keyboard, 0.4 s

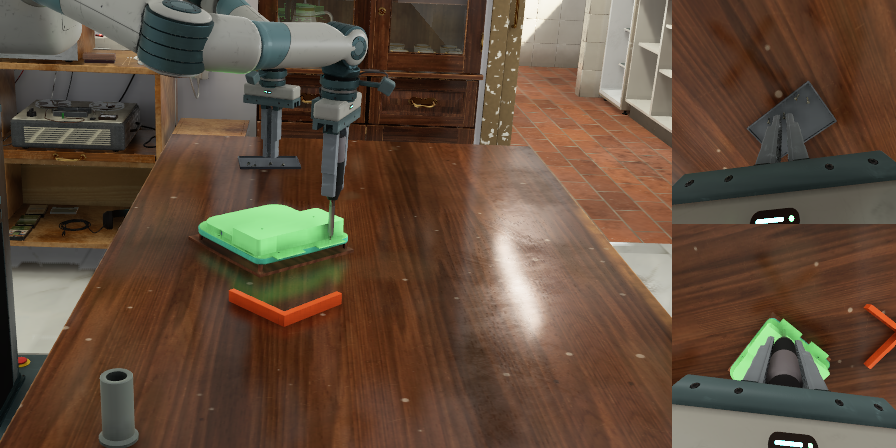R 16 517 1674, -2 100 2, -33 1 -95, 35. L -133 618 2260, 0 100 -1, -93 0 36, 9. Base. Camera 654, 1 33 94, 100 -4 0

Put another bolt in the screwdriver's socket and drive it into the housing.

R> a1 f7 x10
